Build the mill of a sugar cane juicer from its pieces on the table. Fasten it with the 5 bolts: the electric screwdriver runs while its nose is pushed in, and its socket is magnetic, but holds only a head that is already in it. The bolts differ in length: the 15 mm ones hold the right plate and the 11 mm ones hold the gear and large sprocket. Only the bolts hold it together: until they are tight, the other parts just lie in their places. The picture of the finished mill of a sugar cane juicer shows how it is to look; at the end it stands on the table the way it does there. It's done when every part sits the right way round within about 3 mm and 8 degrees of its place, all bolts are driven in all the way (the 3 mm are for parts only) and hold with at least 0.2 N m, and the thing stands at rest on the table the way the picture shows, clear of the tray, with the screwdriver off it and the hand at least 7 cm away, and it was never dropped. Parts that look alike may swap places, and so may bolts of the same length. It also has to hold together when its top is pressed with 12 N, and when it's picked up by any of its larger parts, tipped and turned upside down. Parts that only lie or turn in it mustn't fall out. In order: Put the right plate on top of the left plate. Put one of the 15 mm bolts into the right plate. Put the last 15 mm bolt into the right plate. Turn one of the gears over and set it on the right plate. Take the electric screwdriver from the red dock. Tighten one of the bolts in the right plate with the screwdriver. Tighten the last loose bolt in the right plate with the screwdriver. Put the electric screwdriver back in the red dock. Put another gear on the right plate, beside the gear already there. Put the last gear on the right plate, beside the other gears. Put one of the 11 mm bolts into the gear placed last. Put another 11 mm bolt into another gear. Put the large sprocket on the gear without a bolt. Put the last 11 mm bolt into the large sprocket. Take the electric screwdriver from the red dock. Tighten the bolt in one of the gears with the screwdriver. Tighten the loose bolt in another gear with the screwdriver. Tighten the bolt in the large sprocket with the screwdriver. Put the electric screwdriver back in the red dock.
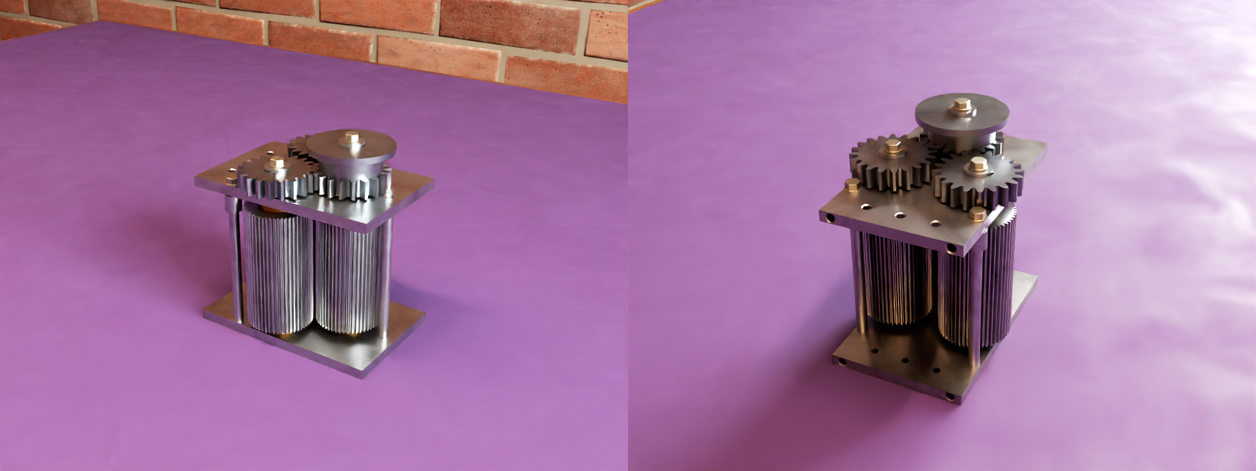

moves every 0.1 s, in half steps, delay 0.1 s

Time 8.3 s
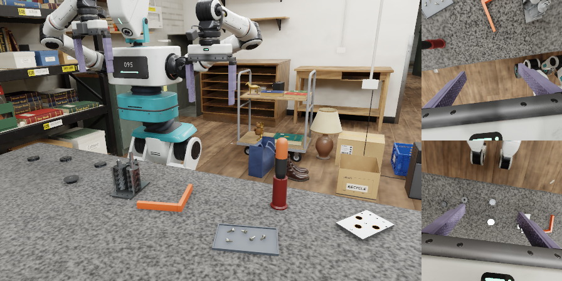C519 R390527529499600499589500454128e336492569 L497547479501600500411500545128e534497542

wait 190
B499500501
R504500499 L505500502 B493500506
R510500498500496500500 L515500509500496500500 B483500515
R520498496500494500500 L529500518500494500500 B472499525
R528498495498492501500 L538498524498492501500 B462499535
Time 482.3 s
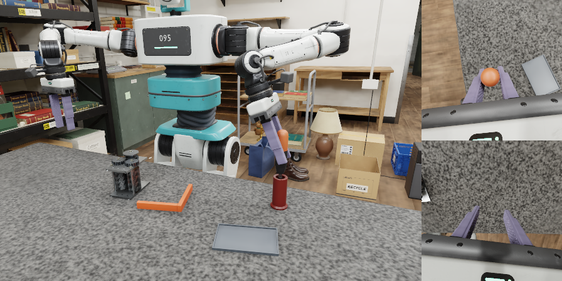C519 R367573505501600501418500557060e339490573 L545579431534592483454501411031e587502476

L499516498
L500508500
hold
hold
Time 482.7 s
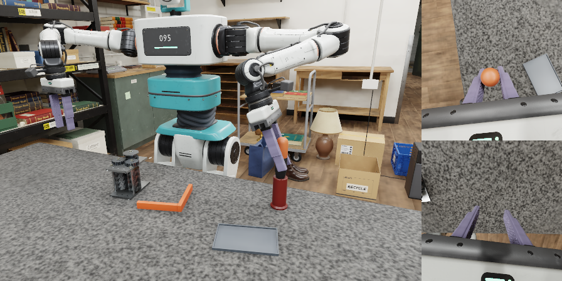C519 R367573505501600501418500557060e339490573 L545583431534592483454501411031e587503475

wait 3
L498500501500500500521
hold
hold
L500500500
hold
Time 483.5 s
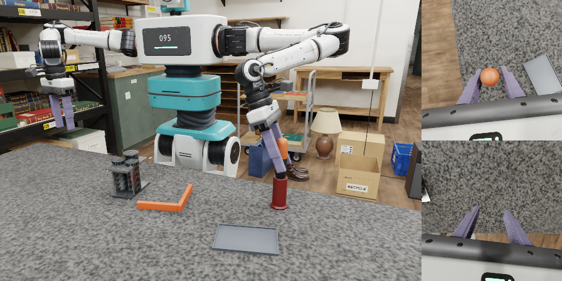C519 R367573505501600501418500557060e339490573 L545583431534592483454501411052e587503475

hold
L500500500
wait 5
L491498504
L475494512
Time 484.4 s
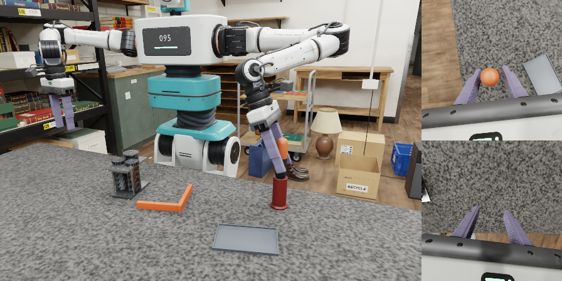C519 R367573505501600501418500557060e339490573 L545583431534592483454501411052e587503475

L455488522
L439484531
L435484533
L448488525
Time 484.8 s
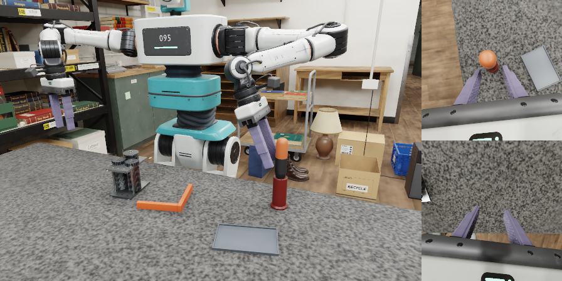C519 R367573505501600501418500557060e339490573 L536580436534592483454500411052e582503470

L467492515
L486496508
hold
hold
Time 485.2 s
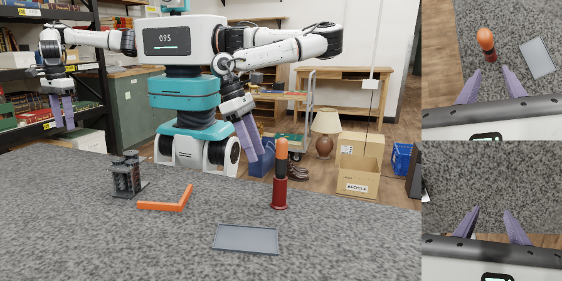C519 R367573505501600501418500557060e339490573 L528578440534592483454500411052e577503464

hold
hold
hold
hold
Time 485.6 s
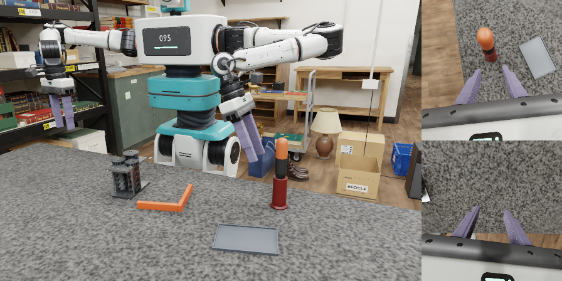C519 R367573505501600501418500557060e339490573 L528578440534592483454501411052e577503464

hold
hold
hold
hold
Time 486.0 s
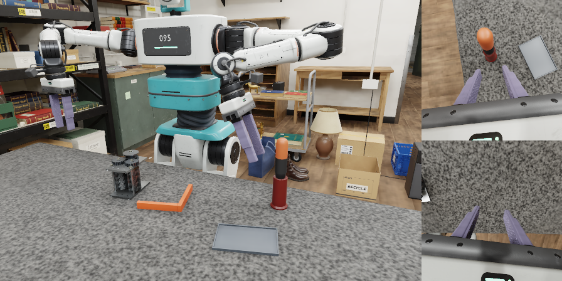C519 R367573505501600501418500557060e339490573 L528578440534592483454501411052e577503464

done
